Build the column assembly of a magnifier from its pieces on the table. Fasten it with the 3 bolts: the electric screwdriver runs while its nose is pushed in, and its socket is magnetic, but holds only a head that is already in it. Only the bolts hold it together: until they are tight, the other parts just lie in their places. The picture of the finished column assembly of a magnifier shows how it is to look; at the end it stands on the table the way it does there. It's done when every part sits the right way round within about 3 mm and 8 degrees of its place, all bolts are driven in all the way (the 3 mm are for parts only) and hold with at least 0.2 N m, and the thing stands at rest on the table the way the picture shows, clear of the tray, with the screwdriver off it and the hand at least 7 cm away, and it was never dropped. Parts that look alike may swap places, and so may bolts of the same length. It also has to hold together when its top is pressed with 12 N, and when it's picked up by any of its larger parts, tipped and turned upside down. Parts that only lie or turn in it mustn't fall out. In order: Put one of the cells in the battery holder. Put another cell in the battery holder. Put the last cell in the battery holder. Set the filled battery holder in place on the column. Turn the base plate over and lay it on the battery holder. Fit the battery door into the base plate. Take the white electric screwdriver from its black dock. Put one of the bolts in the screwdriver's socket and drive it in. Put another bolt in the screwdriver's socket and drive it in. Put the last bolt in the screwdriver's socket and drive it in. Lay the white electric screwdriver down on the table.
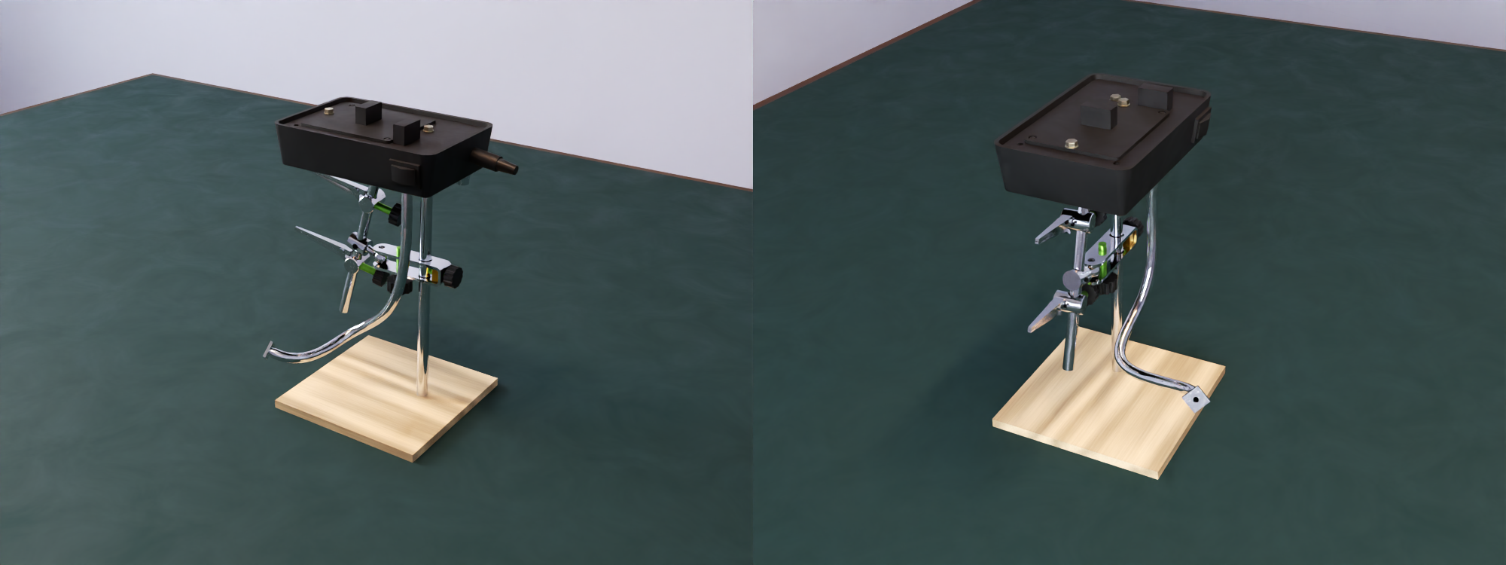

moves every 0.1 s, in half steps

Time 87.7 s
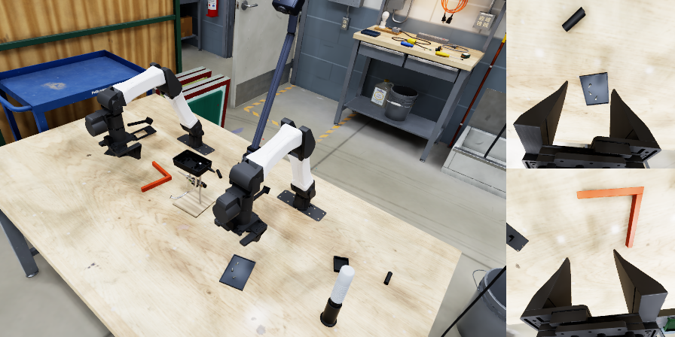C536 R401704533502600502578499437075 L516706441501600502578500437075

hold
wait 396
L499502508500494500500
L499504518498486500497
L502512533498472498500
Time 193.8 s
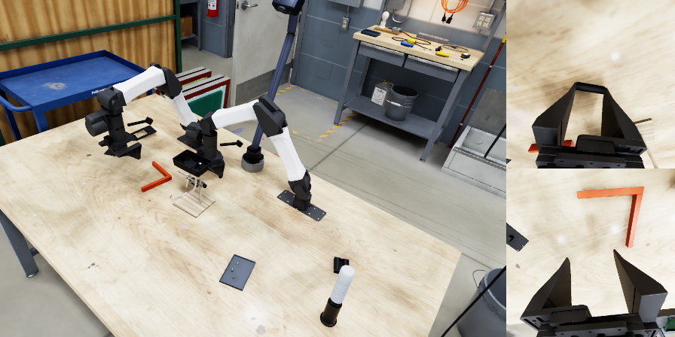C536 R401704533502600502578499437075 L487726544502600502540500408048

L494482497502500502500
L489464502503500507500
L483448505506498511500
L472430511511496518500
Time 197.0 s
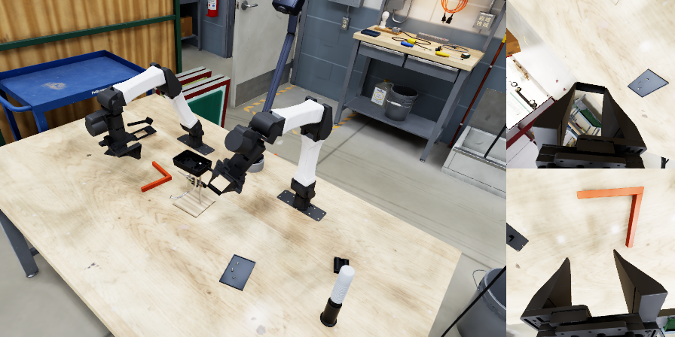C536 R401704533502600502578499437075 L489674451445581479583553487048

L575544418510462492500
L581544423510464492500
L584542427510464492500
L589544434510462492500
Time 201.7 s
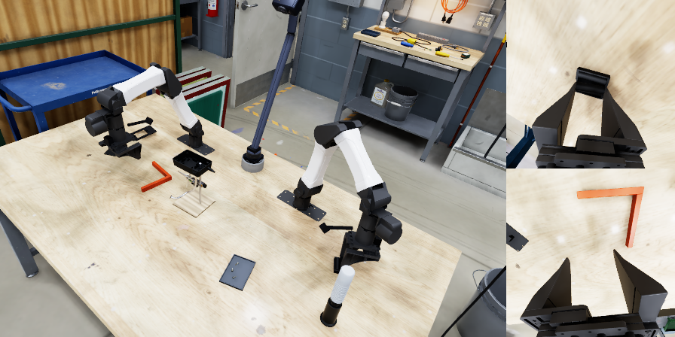C536 R401704533502600502578499437075 L594723432495598483514518597048

L504500503505500497500
L502500502511500498500
L502502502515500497500
L500504500515502497500
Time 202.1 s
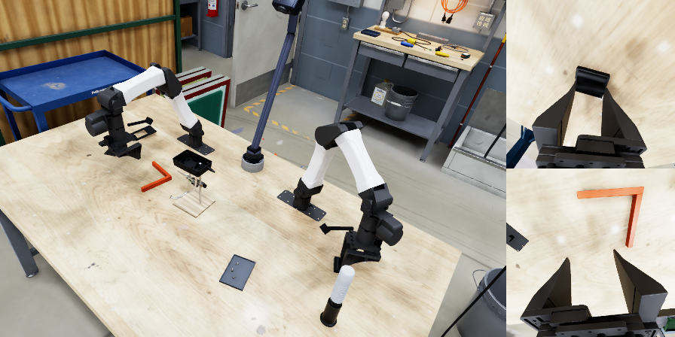C536 R401704533502600502578499437075 L594723433497599488515512598048

L498504502515502497500
L500504502517500497500
L500506502515500497500
L500508500513500498500
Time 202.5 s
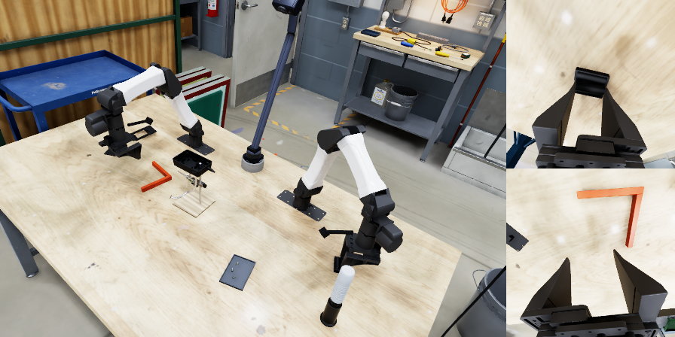C536 R401704533502600502578499437075 L594724433499600498515502599048

L500508502508500499500
L500510502506500499500
L499510504
L499510504
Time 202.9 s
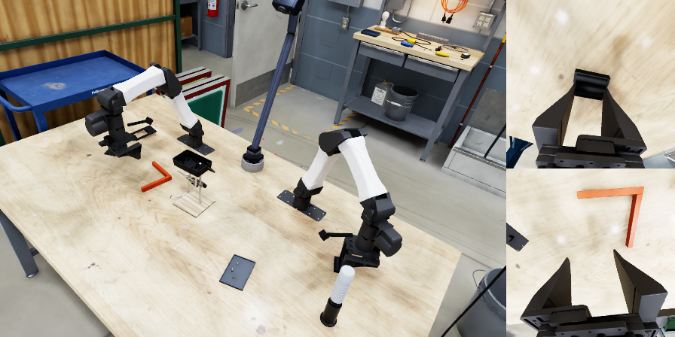C536 R401704533502600502578499437075 L594726433499600501515499599048

hold
hold
L499506504
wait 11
L500502502
L500496500500500500500
L500494498
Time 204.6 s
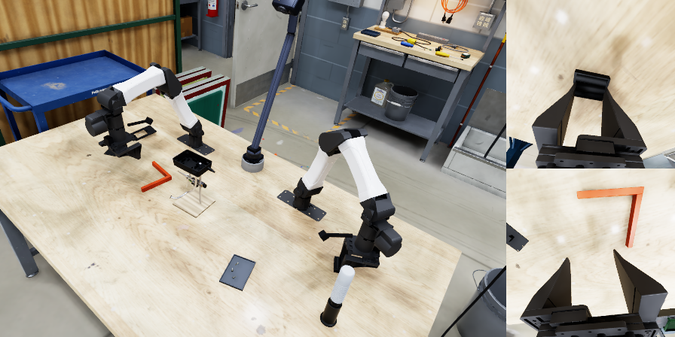C536 R401704533502600502578499437075 L594726433499600501515499599048

L500496498498500498514
L502496498498500498507
hold
L500496500500500500500
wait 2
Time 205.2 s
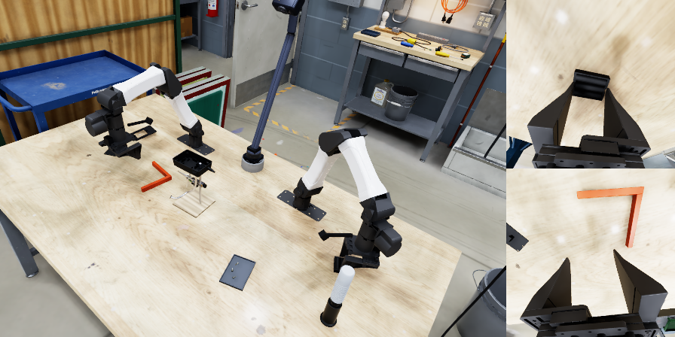C536 R401704533502600502578499437075 L594725433499600501515499599055

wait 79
R500500502
R492502511 L500492498
R486502524502502500494 L502484498498500498504
R476504544 L503476496499500496500
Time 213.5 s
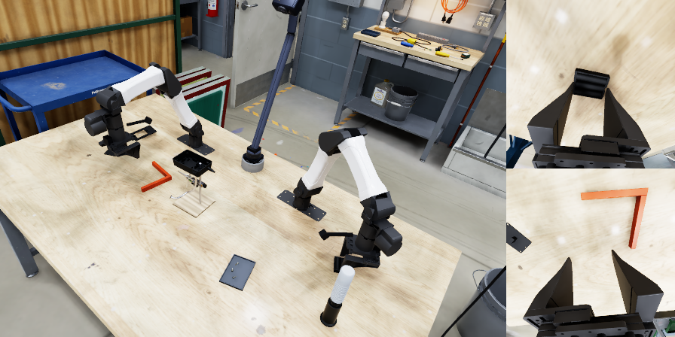C536 R399705536503600503577500436069 L594724433500600501515499599059

R465506561502504502493 L503470496497500493505
R460510578502504502500 L502468498495500483500
R457514592502506500494 L504468501495500473506
R462516601502506500500 L506472503493502460500
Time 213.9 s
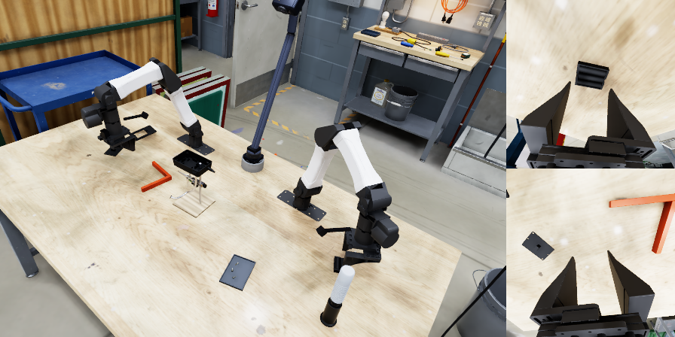C536 R391707552503600504575501434056 L594718432513599498516500599066

R467514606504506501493 L508480501491502450505
R477514606504504499500 L510486500488500443500
R483514609504506499494 L511490498486500439500
R491518610502506498500 L509494497488500441500
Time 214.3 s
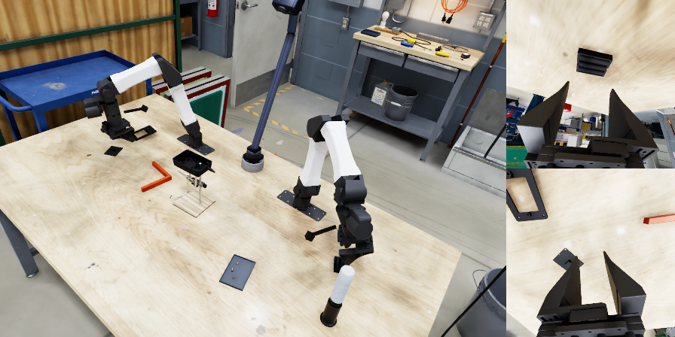C536 R386711573504600507572502431043 L596716432550586491517501599071

R499518609502506498493 L505500497489502449500
R509520609503506496500 L505506497491502460500
R519520609505506497495 L502512500495502471500
R527522600503506496500 L502512500497500481500
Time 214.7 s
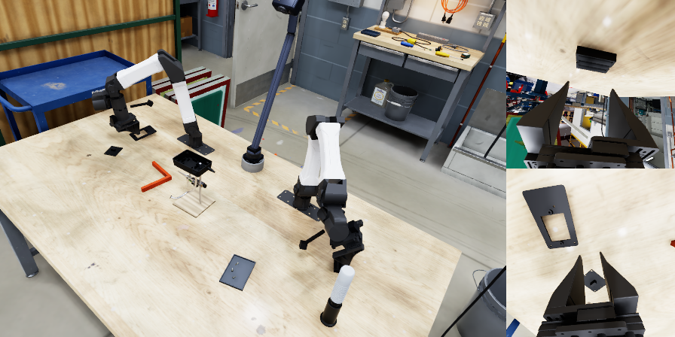C536 R389715595507599509569502428031 L597718432570570487518501598071

R531522589503504496500 L500512500
R529520568502504498500
R524520551502502498500
R515518529500502498500
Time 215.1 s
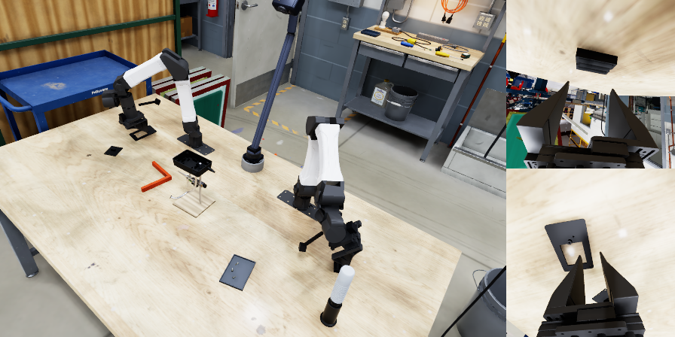C536 R394719607509599510567501426031 L597718432571569487518501598071

R507516516500502498503
hold
R501506504500500498495
hold
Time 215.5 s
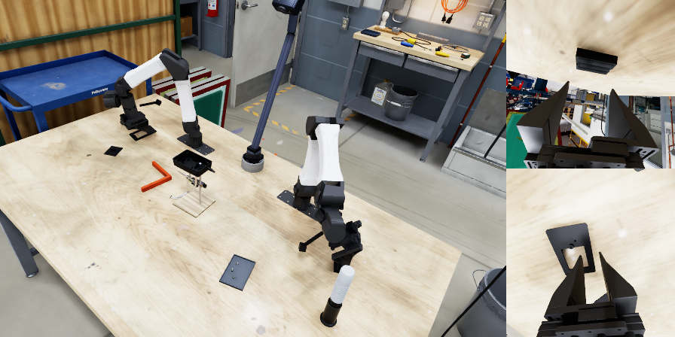C536 R394720608510599509567500426029 L597718432571569487518501598071

hold
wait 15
L500506500500500498504
L498510500
L498516502
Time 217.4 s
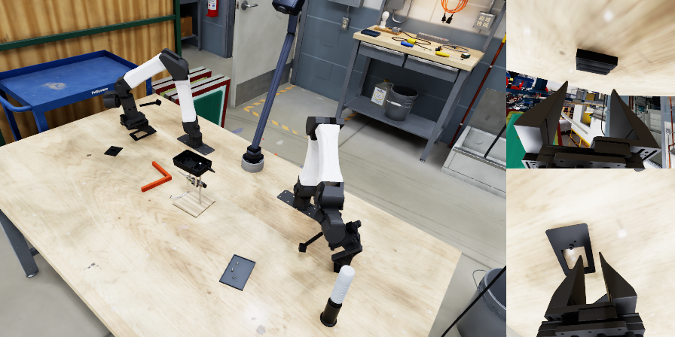C536 R394721608511599509567500426029 L597719432572568487518501598075

L498520502500502500496
L500524500500502498494
L498528498
L498528500
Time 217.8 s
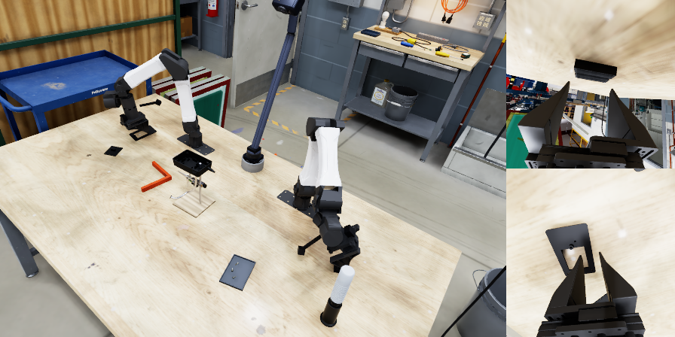C536 R394721608511599509567500426029 L597723432572568486519501598069

L502524502
L504518503
L502514500
L502510500500500500503
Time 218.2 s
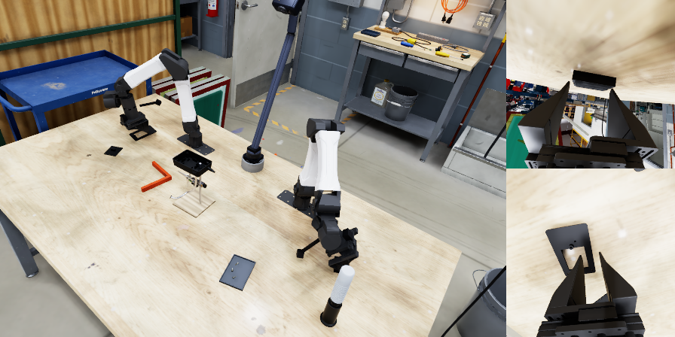C536 R394721608511599509567500426029 L597727432572568486518501598069

hold
L502506502500500500496
L502506502502500500476
L501504504
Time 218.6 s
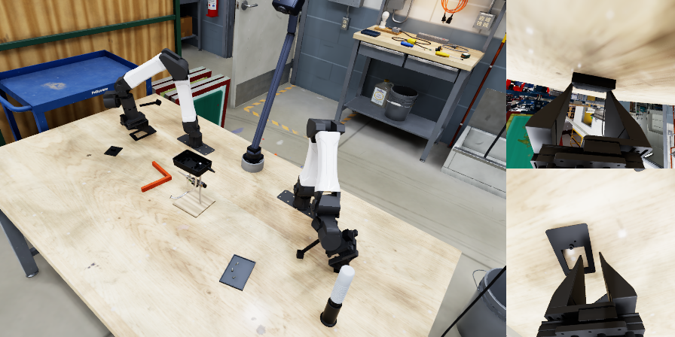C536 R394721608511599509567500426029 L597727432572568485519501598057

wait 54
L500502502
L498490498500500500500
L495478495498500500500
L484464487498504502500
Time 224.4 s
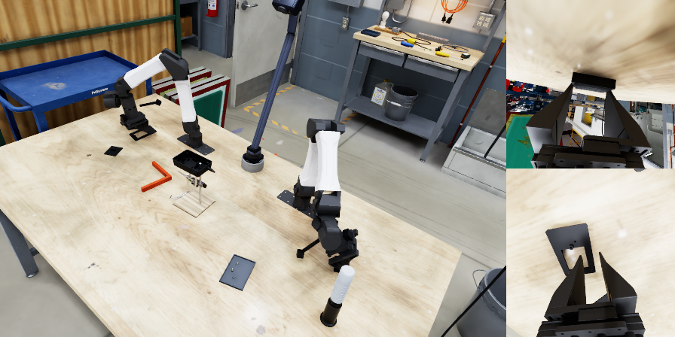C536 R394721608511599509567500426029 L597726432572568486519501598057

L471450479496512501500
L453440469493520503500
L433438466493524503500
L415438465493530505500
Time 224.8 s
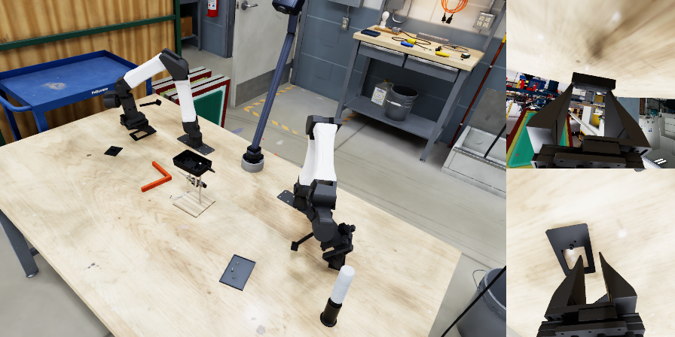C536 R394721608511599509567500426029 L588716427568569476530503595057

L402440469493534505500
L398440478493536505500
L395438484493536505500
L397436494493536505500
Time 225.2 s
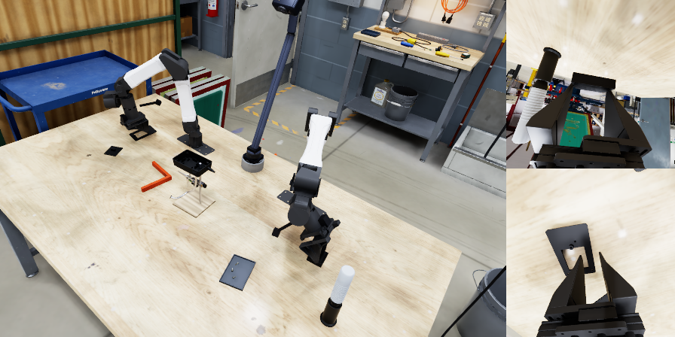C536 R394721608511599509567500426029 L569706422558570458551508585057

L396436500493536507500
L397436510493536507500
L396434516495536507500
L400434525495538505500
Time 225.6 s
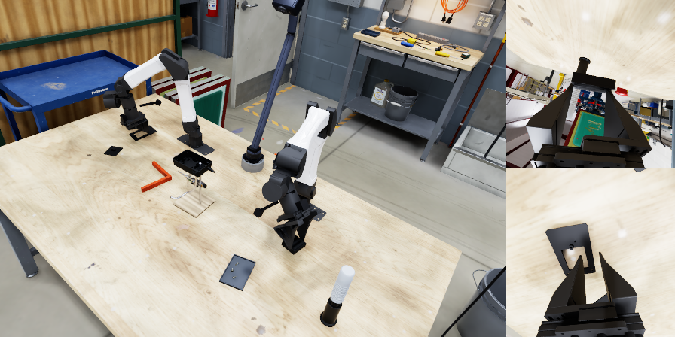C536 R394721608511599509567500426029 L548694423543570443570513570057

L403432534495538507500
L407434545495538507500
L410434551495536507500
L415434558495538507500
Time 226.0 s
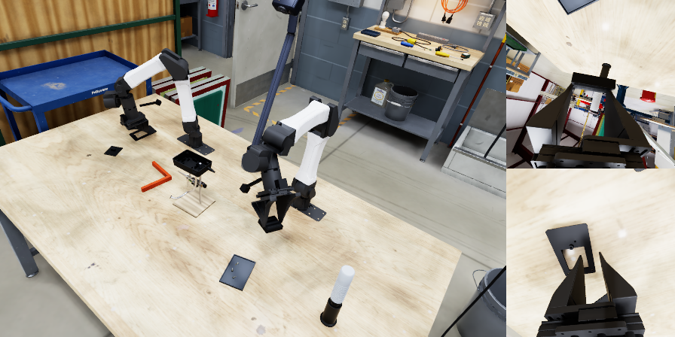C536 R394721608511599509567500426029 L529683431524570433585518549057

L422436563497538508500
L427436570496538510500
L428438573497538508500
L428450573499538504500
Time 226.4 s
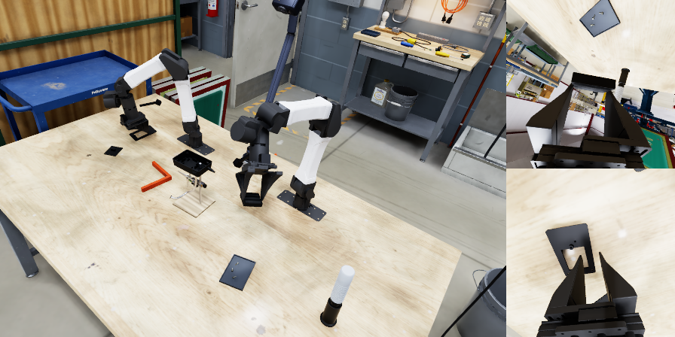C536 R394721608511599509567500426029 L514672444502570428594523526057

L424460572500538500500
L417474567499538496500
L410484561497538491500
L406494563496536489500
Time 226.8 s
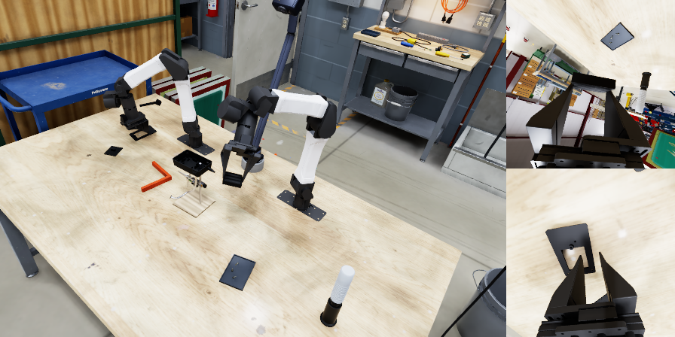C536 R394721608511599509567500426029 L498666458485570430598521500057

L405500567496536487500
L408504573496536487500
L412506576496534489500
L414510582494534489500
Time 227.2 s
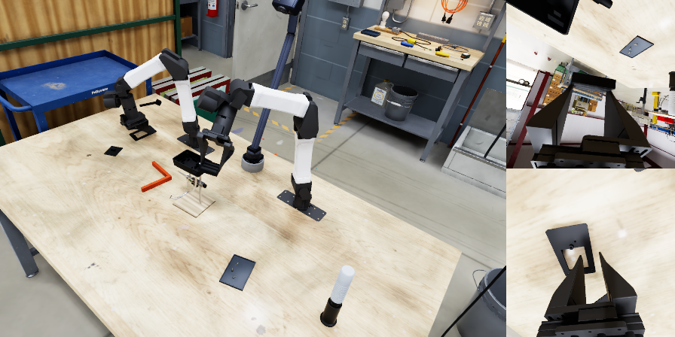C536 R394721608511599509567500426029 L480667471474570433596513476057

L418514585494534489500
L428518589494532489500
L442522587494528491500
L454520577495524495500
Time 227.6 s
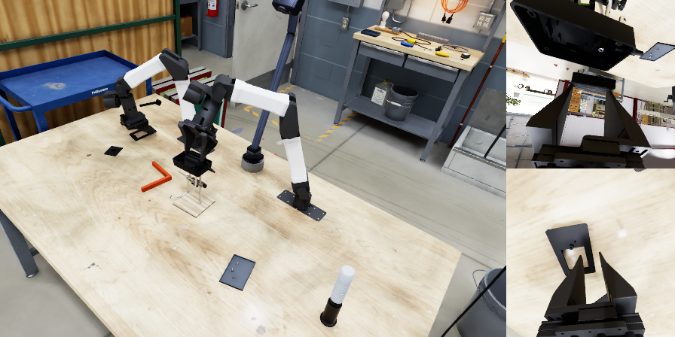C536 R394721608511599509567500426029 L466671488465570437590505456057

L465518559496520497500
L478512535496512499500
L489506518498506500500
L497504508
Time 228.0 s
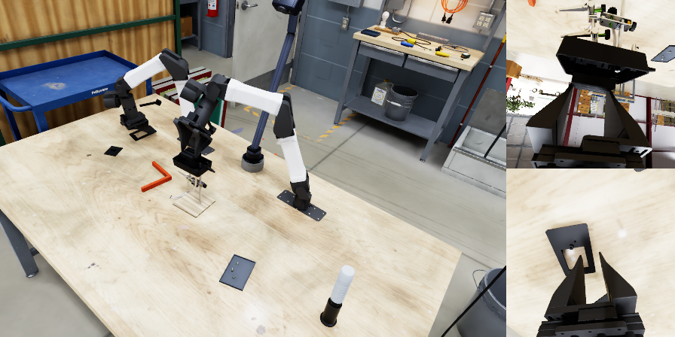C536 R394721608511599509567500426029 L461674497461570440585502448057

hold
L498502502
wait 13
L498500500
L498502498500498502500
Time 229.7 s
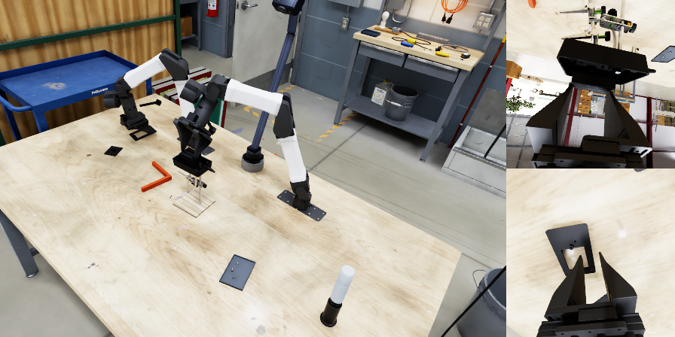C536 R394721608511599509567500426029 L461674496461570440585502448057

L496508499
L496512497
L498512498
L499510496500498502500
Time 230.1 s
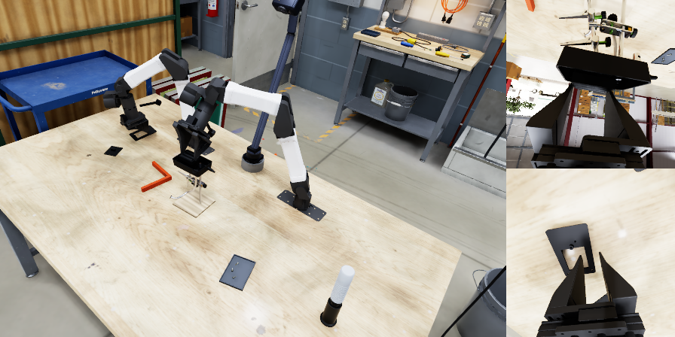C536 R394721608511599509567500426029 L461677496462570440585502448057

L499504496
L499500496
L499500496
hold
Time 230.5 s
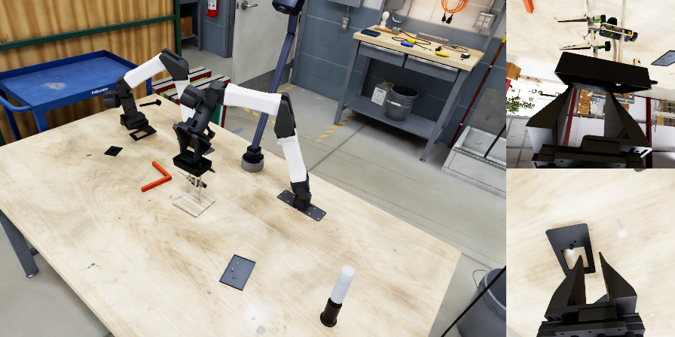C536 R394721608511599509567500426029 L461679496462570440586502449057

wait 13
L500494500
L500496500
L498498498
L500502498499500504500
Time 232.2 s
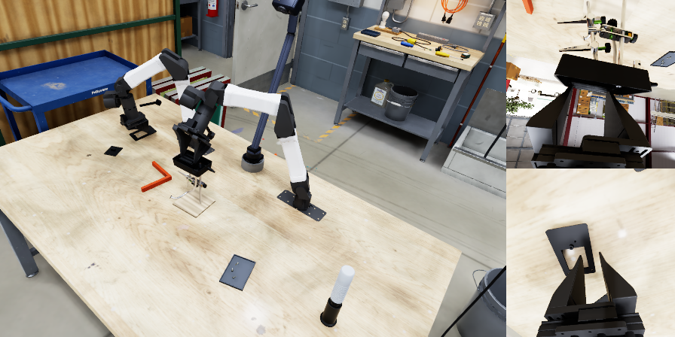C536 R394721608511599509567500426029 L461680497462570440586502448057

L500504498
L500506498
L498502498
L500500498
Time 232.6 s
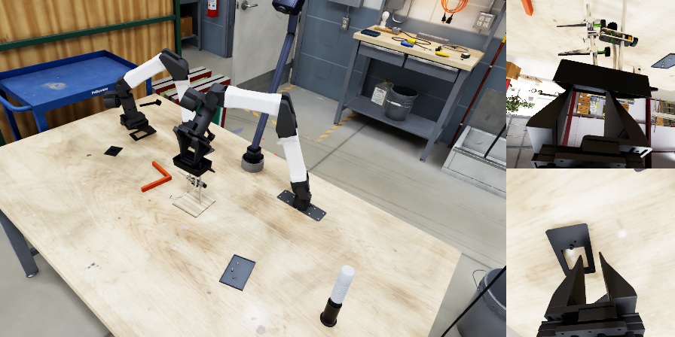C536 R394721608511599509567500426029 L461681497461570440586503448057

L500500502
hold
L500500498
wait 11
L500500500498500502514
L500498500500500502505
